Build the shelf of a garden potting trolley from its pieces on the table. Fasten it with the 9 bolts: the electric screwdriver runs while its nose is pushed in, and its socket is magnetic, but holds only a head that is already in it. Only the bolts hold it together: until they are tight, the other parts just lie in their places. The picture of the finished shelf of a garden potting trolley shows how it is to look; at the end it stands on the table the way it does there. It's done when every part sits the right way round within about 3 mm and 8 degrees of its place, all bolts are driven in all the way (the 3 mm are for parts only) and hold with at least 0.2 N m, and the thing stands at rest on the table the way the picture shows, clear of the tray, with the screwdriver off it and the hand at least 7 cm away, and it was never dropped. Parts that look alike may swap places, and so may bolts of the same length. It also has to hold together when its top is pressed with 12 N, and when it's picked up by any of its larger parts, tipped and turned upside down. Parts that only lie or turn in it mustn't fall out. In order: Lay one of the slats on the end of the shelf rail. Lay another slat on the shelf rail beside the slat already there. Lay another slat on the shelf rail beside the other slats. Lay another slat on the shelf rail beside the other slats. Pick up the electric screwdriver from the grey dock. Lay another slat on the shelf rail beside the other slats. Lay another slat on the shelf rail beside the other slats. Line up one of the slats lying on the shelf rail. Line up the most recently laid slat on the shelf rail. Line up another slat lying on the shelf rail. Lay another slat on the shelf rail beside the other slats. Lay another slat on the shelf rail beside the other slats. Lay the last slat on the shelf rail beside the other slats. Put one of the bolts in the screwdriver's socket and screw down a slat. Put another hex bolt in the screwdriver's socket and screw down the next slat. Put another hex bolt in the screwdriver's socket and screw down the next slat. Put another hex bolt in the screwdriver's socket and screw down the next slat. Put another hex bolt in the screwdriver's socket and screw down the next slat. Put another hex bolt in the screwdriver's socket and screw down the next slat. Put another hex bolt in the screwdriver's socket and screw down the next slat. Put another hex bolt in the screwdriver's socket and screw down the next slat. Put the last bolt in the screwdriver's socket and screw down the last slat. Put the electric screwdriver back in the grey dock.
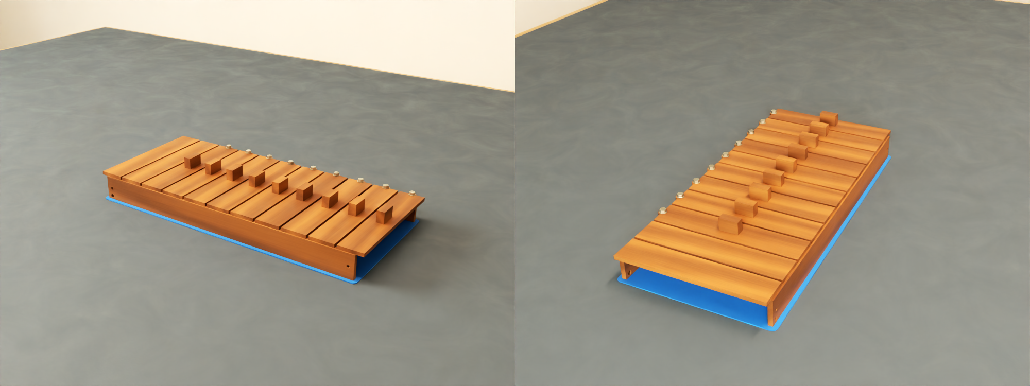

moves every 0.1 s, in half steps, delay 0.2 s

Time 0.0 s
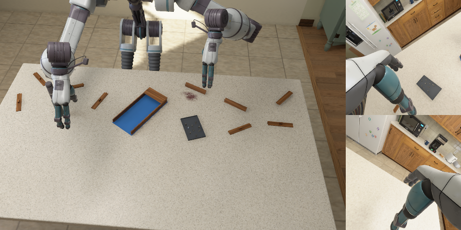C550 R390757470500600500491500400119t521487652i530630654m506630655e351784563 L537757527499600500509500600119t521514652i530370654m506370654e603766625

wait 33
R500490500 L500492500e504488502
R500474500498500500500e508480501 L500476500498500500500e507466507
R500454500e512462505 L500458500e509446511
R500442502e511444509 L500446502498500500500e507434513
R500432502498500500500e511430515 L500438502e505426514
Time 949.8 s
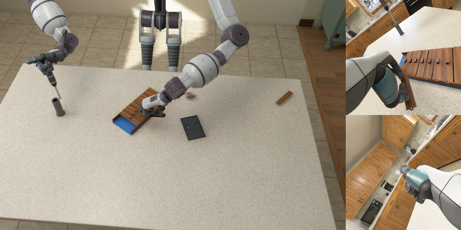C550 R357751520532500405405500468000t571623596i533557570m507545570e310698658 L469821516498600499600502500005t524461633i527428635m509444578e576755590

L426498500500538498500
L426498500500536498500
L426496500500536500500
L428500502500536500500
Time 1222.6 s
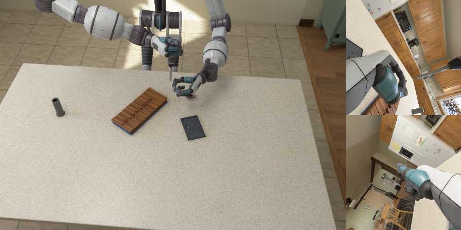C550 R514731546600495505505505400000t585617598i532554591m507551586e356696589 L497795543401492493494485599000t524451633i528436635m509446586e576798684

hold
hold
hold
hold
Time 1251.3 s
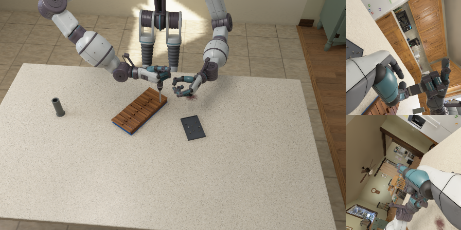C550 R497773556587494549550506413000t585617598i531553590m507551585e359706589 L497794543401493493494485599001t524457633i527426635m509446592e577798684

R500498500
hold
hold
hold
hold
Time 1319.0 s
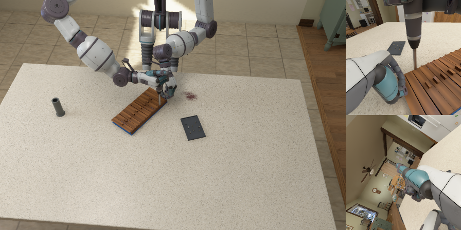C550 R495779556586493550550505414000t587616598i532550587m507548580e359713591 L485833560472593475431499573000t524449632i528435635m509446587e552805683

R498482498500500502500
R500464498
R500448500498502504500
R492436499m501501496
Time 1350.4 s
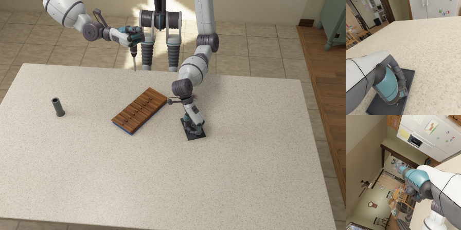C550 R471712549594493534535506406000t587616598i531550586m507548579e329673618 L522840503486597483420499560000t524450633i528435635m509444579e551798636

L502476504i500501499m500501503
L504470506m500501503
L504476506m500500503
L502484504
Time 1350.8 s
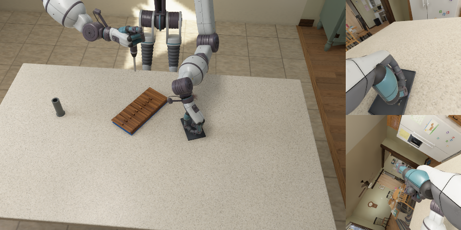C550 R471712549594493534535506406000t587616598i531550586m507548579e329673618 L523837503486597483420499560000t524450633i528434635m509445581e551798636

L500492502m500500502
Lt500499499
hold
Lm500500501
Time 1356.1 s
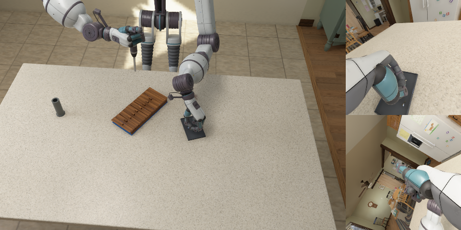C550 R471712549594493534535506406000t587616598i531550586m507548579e329673618 L523832504486597483420499560000t524451633i528434636m509445586e552798636

L486466523490512525500
L484474529486512529500
L484476527485512531500
L482478528485514531500
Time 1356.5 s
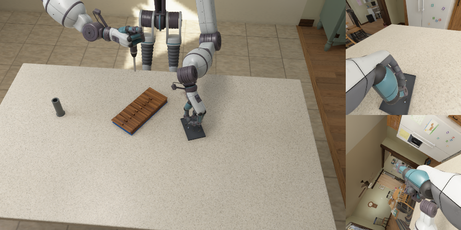C550 R471713549594493534535506406000t587616598i531550586m507547579e329673618 L520823507472593478424492565000t524451633i528434636m509445586e555798641

L482482528485514531500e529506556
L482482528485514533500
L482480528485514533500
L482480528485514533500
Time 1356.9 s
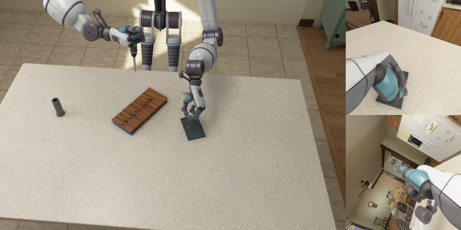C550 R471712549594493534535506406000t587616598i531550586m507547578e329673618 L515817513449581472434484573000t524451633i528434636m509445586e560801653

L482482528485514531500
L482482526485514531500
R502498500 L482482526487514533500
R508500499 L480484526487514533500
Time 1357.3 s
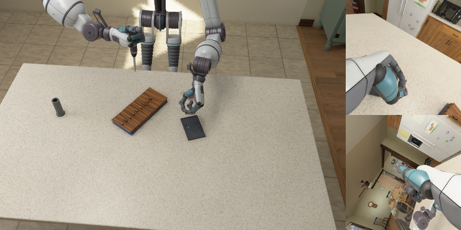C550 R471712549594493534535506406000t587616598i531550586m507547578e329673618 L510812519429564470446479582000t524451633i528434636m509445586e565801664

R518500500 L480484526485514533500
R530500499m500501496e514504481 L480484526485514533500
R544498496 L480482526485514533500
R560498495 L480482524485514533500
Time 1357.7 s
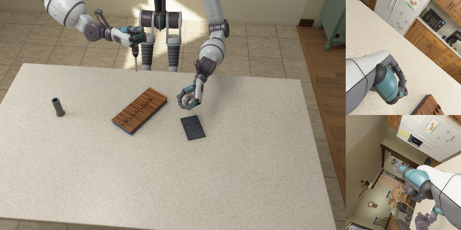C550 R473712549594493534535506406000t587616598i531550586m507547578e329673616 L505807524413542473461477589000t524451633i528434636m509445586e571800672

R574500494i500500496 L480484524485514533500i501502499
R582500493e538534453 L482486524487512531500
R584500493500502502500 L482488522488512529500i500502499e528486502
R582498495 L480488522487512531500e477512512
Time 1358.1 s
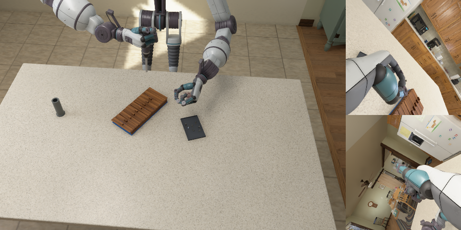C550 R487712547594493535535506407000t587616598i531550586m507547578e335678609 L500802530404518479475479595000t524451633i528435635m509445586e582796675

R574498496 L478486522487514531500
R558498495e534542469 L476484522487514531500
R544496496 L478482520486512529500
R530498497 L483490517488508523500
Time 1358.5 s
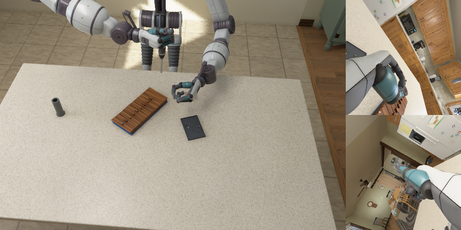C550 R505713546594493535535507407000t587616598i531549586m507547578e344687598 L496797535401495487488484598000t524451633i528435635m509445586e580797677

R518500498 L491494511493506515500
R508498497 L496494504497504506500
L498498500
L498502500500500502500
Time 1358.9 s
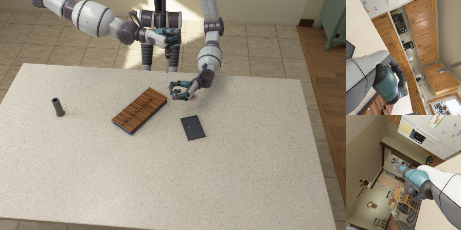C550 R510712546594493534535507406000t587616598i531549586m507547578e349692595 L493794538402480494496490599000t524451633i528435635m509445586e564802680

hold
hold
hold
hold
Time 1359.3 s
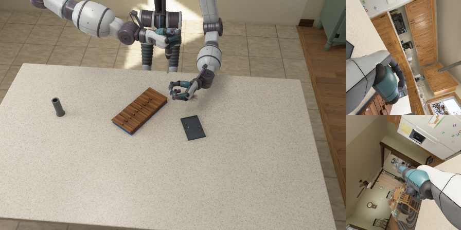C550 R510712545594493534534507406000t587616598i531549586m507547578e349693595 L492794538402479494496491599000t524451633i528435635m509445586e563803680

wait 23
Lt499499500
hold
hold
Lt500498499
hold
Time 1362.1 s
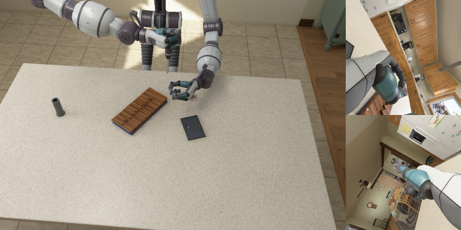C550 R510712545594493534534507406000t587616598i531549586m507547578e349693595 L492794538402479494496491599000t524451633i528435635m509445586e563803680

hold
Lt501498499
hold
hold
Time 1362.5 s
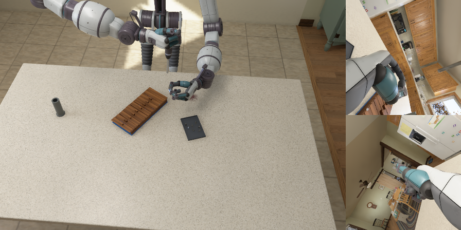C550 R510712545594493534534507406000t587616598i531549586m507547578e349693595 L492794538402479494496491599000t523451633i528435635m509445586e563803680

hold
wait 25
Li500501500
hold
hold
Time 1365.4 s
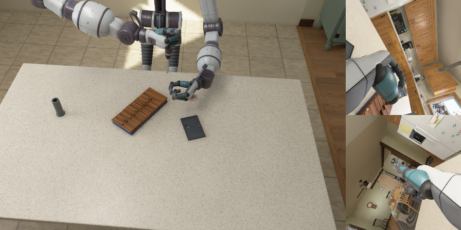C550 R510712545594493534534507406000t587616598i531549586m507547578e349693595 L492794538402479494496491599000t524451633i528435635m509445586e563803680

hold
hold
hold
hold
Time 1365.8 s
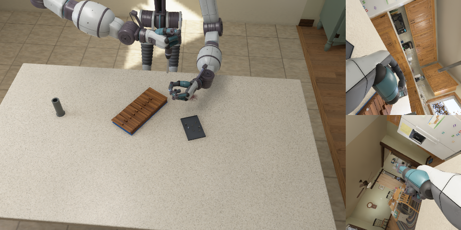C550 R510712545594493534534507406000t587616598i531549586m507547578e349693595 L492794538402479494496491599000t524451633i528435636m509445586e563803680

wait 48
Lt501498499
hold
hold
hold
hold
hold
hold
hold
hold
R502500500
R502504500498504500500
R502510498498508500500e495550508
R500520498498514500500e497548508
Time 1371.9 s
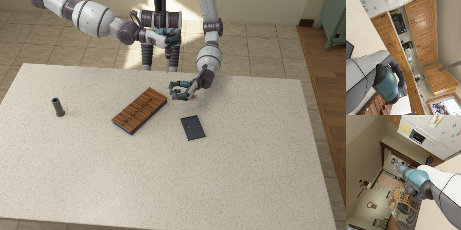C550 R510712545594493534534507406000t587616598i531549586m507547578e349693595 L492794538402479494496491599000t524451633i528435636m509445586e563803680

R502522498498516500500 L500498500
R504528496498520498500
R507538491496526498500
R507550487496532500500
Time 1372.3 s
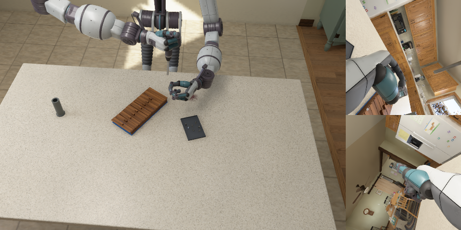C550 R511716544596492525526506404000t587616598i531549586m507547578e348701596 L492794538402479494496491599000t524451633i528435636m509445586e563803680

R507552487496532500500
R505548492496530500500
R504542496498522500500
R504530498498514500500
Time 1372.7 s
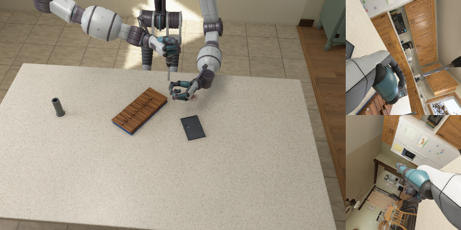C550 R512726541600491504505503400000t587616598i531549586m507547578e354697591 L493794538402479494496491599000t524451633i528435636m509445586e563803680

R502520500
R500514500
R500506500
hold
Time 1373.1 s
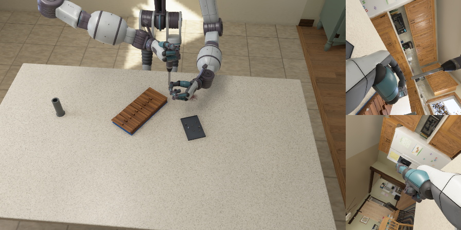C550 R513733540599491493493501400000t587616598i531549586m507547578e358702589 L493794538402479494496491599000t524451633i528435636m509445586e563803680

hold
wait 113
R500500500
R500506500
R498510502
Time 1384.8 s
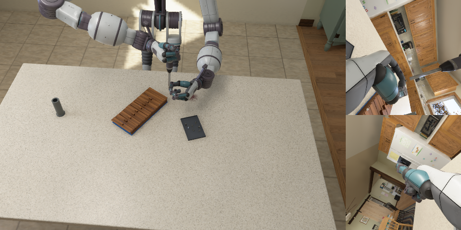C550 R513734540599490493493502400000t587616598i531549586m507547578e359703589 L493794538402479494496491599000t524451633i528435636m509445586e563803680

R498510502
R498508500
R500504500
R500502500
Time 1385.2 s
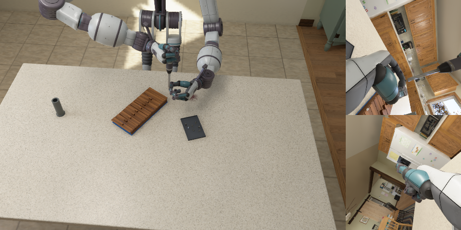C550 R512736540599490493493502400000t587616598i531549586m507547578e358704589 L492794538402479494496491599000t524451633i528435636m509445586e563803680

hold
R500502500
hold
hold
R500500500
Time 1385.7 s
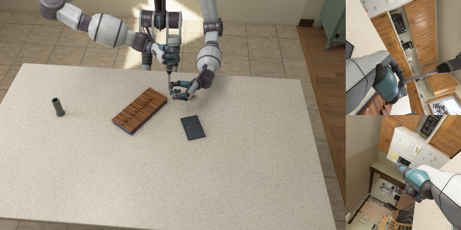C550 R512737540599490493493502400000t587616598i531549586m507547578e359705589 L493794538402479494496491599000t524451633i528435636m509445586e563803680

hold
hold
hold
hold
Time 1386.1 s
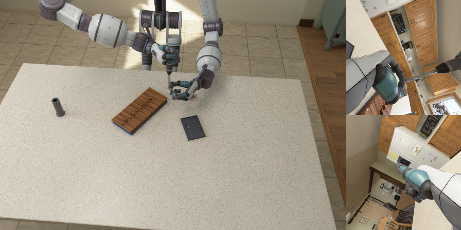C550 R512737540599490493493502400000t587616598i531549586m507547578e359705589 L493794538402479494496491599000t524451633i528435636m509445586e563803680

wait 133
Lt500499500i500501500
Lt500501500i500499500
hold
hold
Lt500502500i500499500
Lt500502500i500498500
Lt500506500i499493500m500500502
Li499493500m500500504
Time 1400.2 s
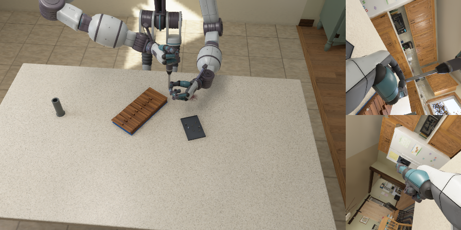C550 R512737540599490493493502400000t587616598i531549586m507547578e359705589 L492794538402479494496491599000t524452633i528434636m509445586e563803680

Lt500503500m500500505
Lt500501500m499500504
Lm499500503
hold
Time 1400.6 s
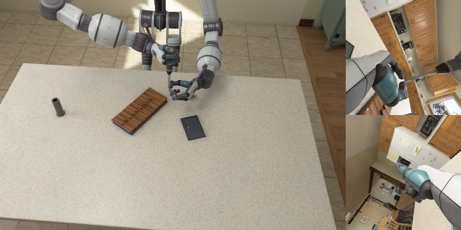C550 R512737540599490493493502400000t587616598i531549586m507547578e359705589 L493794538402479494496491599001t524457633i527427636m509446590e563803680

Lm500500501
hold
R496494500
R488490499
R472488498
R456494500
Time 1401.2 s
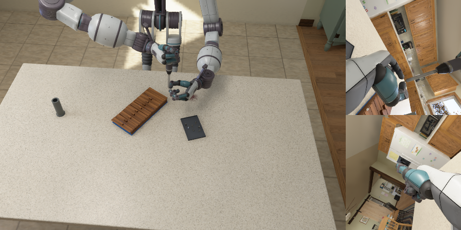C550 R512737540599490493493502400000t587616598i531549586m507547578e358705589 L493794538402479494496491599001t524457633i527426636m508446592e563803680

R450506502500494500500
R452524504502484500500e455516540
R460540505500476502500e465524535
R473552510500472502500e482516520
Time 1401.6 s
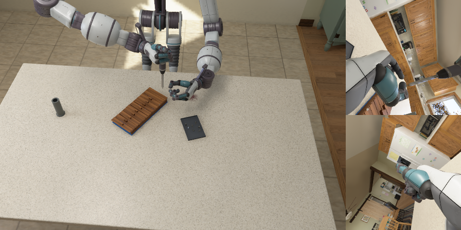C550 R503737540599490496496502400000t587616598i531549586m507547578e351705594 L492794538402479494496491599001t524457633i527426636m508446592e563803680

R481560514502468502500e498504504
R483562513502466502500e511488489
R481564514500464502500m500501496
R481566518500464502500
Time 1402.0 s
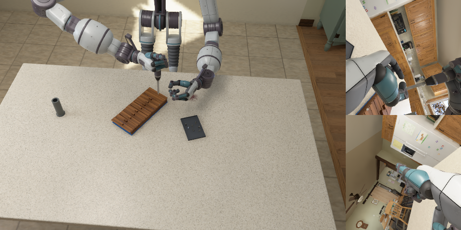C550 R497748543598490517518502402000t587616598i531549586m507547578e346708599 L492794538402479494496491599001t524457633i527426636m508446592e563803680

R481564518500464502500
R485560513500468502500i501500496e543492466
R489554511500476502500e531516481
R495546508500486502500e518530494
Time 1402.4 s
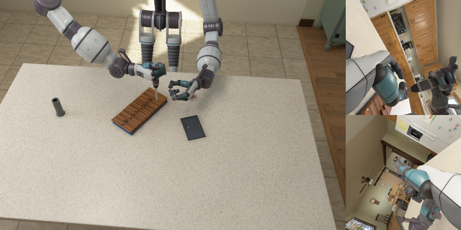C550 R493763548590489541542503409000t587616598i531549586m507547577e353704593 L492794538402479494496491599001t524457633i527426636m508446592e563803680

R498538504
R500524500498498502500
R500516500
R500508500
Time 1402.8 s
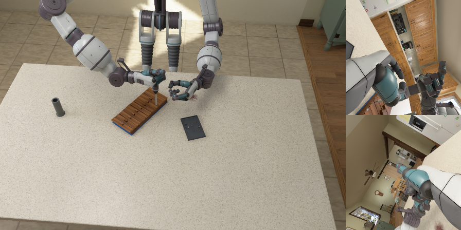C550 R491772550587489549550503413000t587616598i532549585m507546577e357709591 L492794538402479494496491599001t524457633i527426636m508446592e563802680

hold
hold
hold
hold
hold
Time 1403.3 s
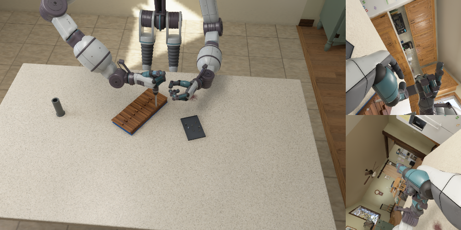C550 R491774550586490549550503413000t587616598i532549585m507546577e358711591 L492794538402479494496491599001t524457633i527426636m508446592e563802680

hold
hold
hold
hold
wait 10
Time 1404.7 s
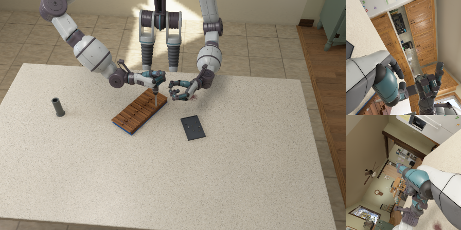C550 R491774550586490549550503413000t587616598i532549585m507546577e358711591 L492794538402479494496491599001t524457633i527426636m508446592e563802680

hold
hold
hold
hold
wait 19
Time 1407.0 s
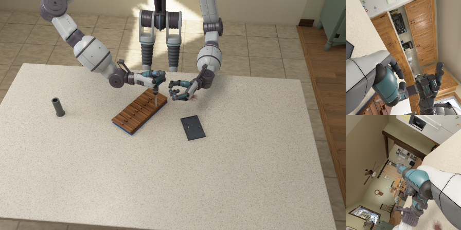C550 R491774550586490549550503413000t587616598i532549585m507546577e358711591 L492794538402479494496491599001t524457633i527426636m508446592e563802680

hold
hold
hold
hold
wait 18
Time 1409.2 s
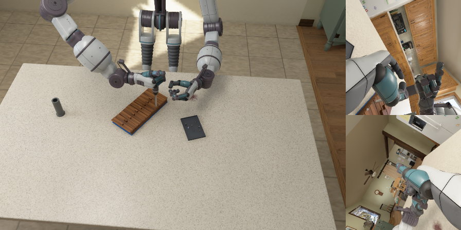C550 R491774550586490549550503413000t587616598i532549585m507546577e358711591 L492794538402479494496491599001t524457633i527426636m508446592e563802680

hold
hold
hold
hold
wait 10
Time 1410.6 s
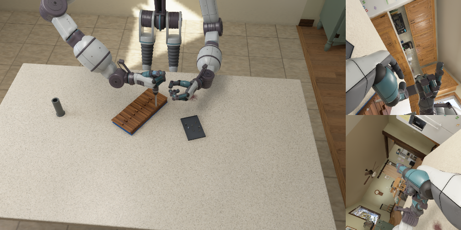C550 R491774550586490549550503413000t587616598i532549585m507546577e358711591 L492794538402479494496491599001t524457633i527426636m508446592e563802680

hold
hold
hold
hold
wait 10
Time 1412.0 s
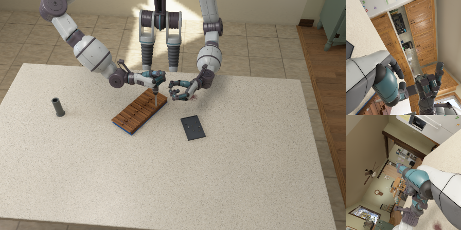C550 R491774550586490549550503413000t587616598i532549585m507546577e358711591 L492794538402479494496491599001t524457633i527426636m508446592e563802680

hold
hold
hold
hold
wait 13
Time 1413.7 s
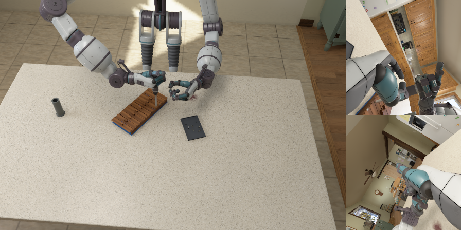C550 R491774550586490549550503413000t587616598i532549585m507546577e358711591 L492794538402479494496491599001t524457633i527426636m508446592e563802680

hold
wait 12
R500500500
R502504502
R502506504
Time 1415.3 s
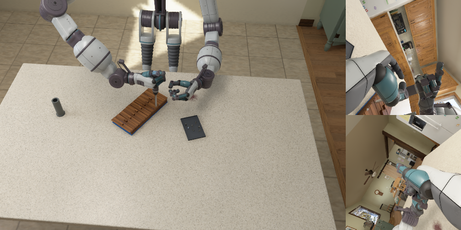C550 R491774550586490549550503413000t587616598i532549585m507546577e358711591 L492794538402479494496491599001t524457633i527426636m508446592e563802680

R502506502
R500504500
hold
R500502502
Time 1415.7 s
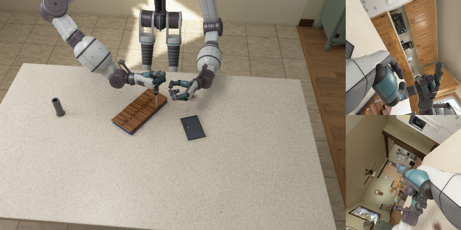C550 R492775550586490549550503413000t587616598i532549585m507546577e358712591 L492794538402479494496491599001t524457633i527426636m508446592e563802680

R500502502m501501496
hold
hold
hold
hold
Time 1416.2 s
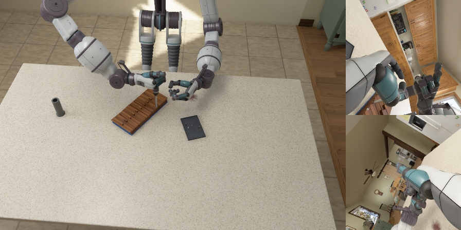C550 R492776550586490549550503413000t587616598i532549585m507546577e359712591 L493794538402479494496491599001t524457633i527426636m508446592e563802680

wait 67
R500498500
R500496500
hold
hold
